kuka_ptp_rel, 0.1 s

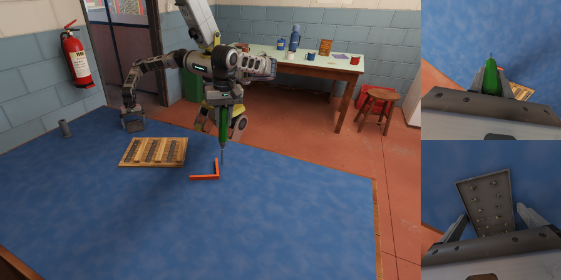R joints 63 60 -81 105 -107 79 -24, 413 -280 14, 0 1 -100, 94 -34 0, 110. L joints 130 56 -115 55 -78 109 49, 466 498 351, 0 1 -100, 80 -60 0, 28. Torso joints 359. Base. Camera 977 959 734, -59 -60 -55, -71 70 -1

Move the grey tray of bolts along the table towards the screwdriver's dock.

R: GRIP(109.8)
L: GRIP(0.0)
